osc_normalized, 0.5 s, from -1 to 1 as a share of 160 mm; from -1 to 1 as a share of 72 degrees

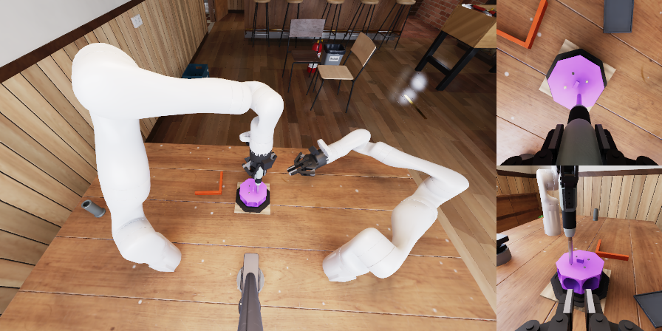R 416 -175 160, -32 89 -33, 94 34 0, 12. L 335 -17 243, 0 0 -100, 50 -87 0, 34. Camera -85 4 819, 62 3 -79, 5 -100 0

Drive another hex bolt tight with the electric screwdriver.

[0.000, 0.000, 0.000, 0.000, 0.000, 0.000, 0.72, 0.000, 0.001, -0.020, 0.000, 0.000, 0.000, 0.43]
